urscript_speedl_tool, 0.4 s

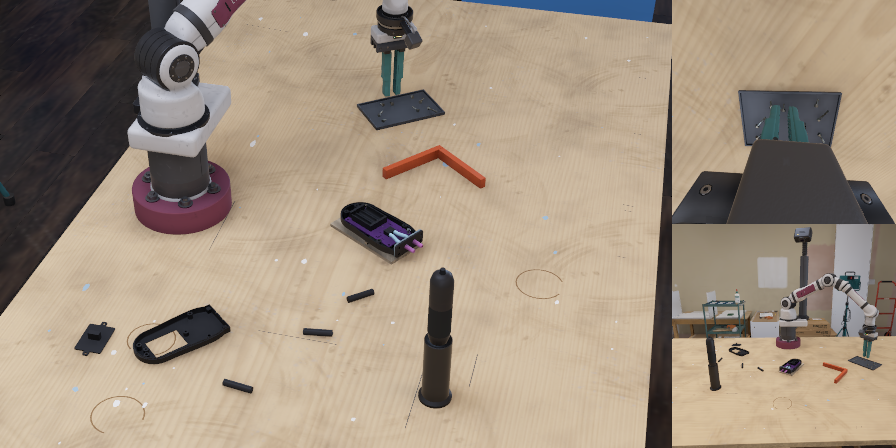R 99 1121 1921, -1 100 4, 95 0 31, 10. Camera 1160, -1 60 80, 100 1 0

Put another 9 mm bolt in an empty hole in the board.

speedl(in_tool([-0.052, -0.001, 0.010, -0.01, 0.02, 0.00]), a=5)
rq_move(255)
